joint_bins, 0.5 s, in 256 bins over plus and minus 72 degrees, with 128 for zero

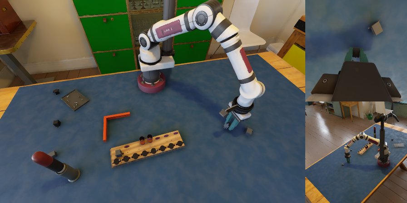R joints -36 53 82 -7 49 -77, 381 302 24, -1 8 -100, 99 11 0, 20. Camera 654 -95 614, -63 9 -77, 18 98 -3

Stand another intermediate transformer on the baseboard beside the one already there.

131 124 135 130 126 103 0
